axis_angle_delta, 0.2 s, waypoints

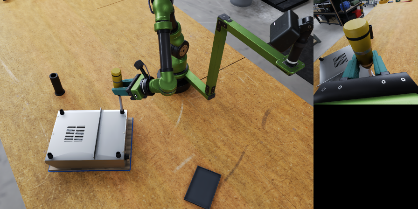R 333 85 219, 50 -77 -41, -84 -54 0, 36. Camera 634 804 997, -36 -55 -75, -83 56 -1

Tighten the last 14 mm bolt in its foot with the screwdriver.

position: 0.0 0.1 -0.1; rotation: -0.88 -0.41 0.25 0.1; gripper: 2.6
